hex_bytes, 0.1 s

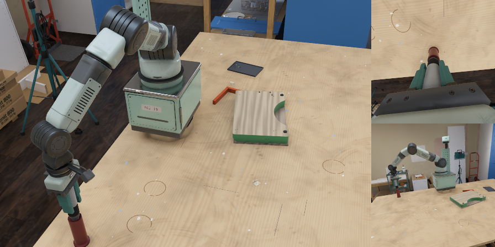R -346 828 798, 2 100 0, -27 0 -96, 32. Camera 1749, -3 58 81, 100 5 0

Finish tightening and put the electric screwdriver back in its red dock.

8008008008008008007A2
